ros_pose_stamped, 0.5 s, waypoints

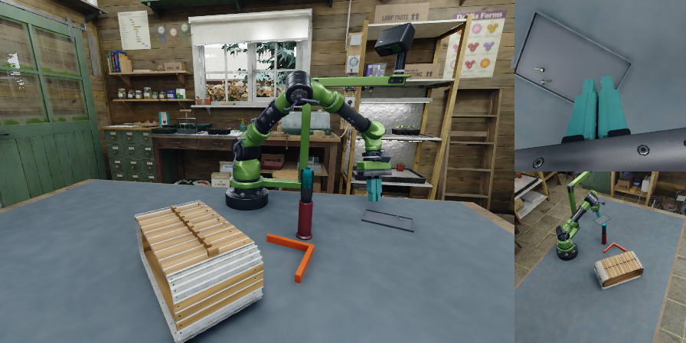R 64 451 75, 23 7 -97, 28 -96 0, 6. Camera 864 198 366, -95 -17 -26, -18 98 0
pose: {position: {x: 0.0638, y: 0.4515, z: 0.0754}, orientation: {x: -0.982, y: -0.141, z: -0.122, w: 0.020}}
gripper: {position: 0.0062}

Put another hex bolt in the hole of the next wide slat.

pose: {position: {x: 0.1609, y: 0.3884, z: 0.1427}, orientation: {x: -0.966, y: 0.136, z: -0.219, w: -0.031}}
gripper: {position: 0.0004}
